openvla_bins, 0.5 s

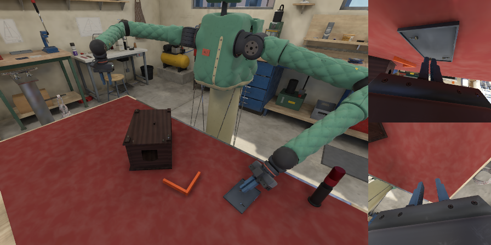R -491 -256 1066, -1 83 56, -100 4 -7, 30. L 258 284 716, -69 68 25, 25 55 -80, 6. Base. Camera 1434, 1 -83 -56

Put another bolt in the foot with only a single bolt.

128 128 128 128 128 128 70 128 57 79 128 129 128 0 128 128 128
